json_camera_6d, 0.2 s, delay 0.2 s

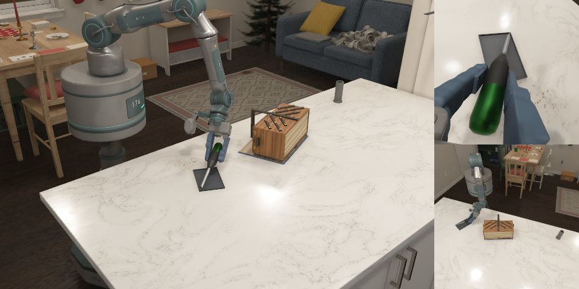R -30 54 1744, -20 96 -20, -95 -14 28, 36. Base. Camera 1674, -1 -88 -47
{"arm": {"position": [-0.030, 0.054, 1.744], "rotation": [-0.238, -0.244, -0.940, -0.950, -0.141, 0.277], "gripper": 0.036}, "base": [0.000, 0.000, 0.000]}

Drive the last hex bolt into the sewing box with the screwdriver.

{"arm": {"position": [-0.030, 0.054, 1.744], "rotation": [-0.243, -0.243, -0.939, -0.948, -0.145, 0.283], "gripper": 0.000}, "base": [0.000, 0.000, 0.000]}
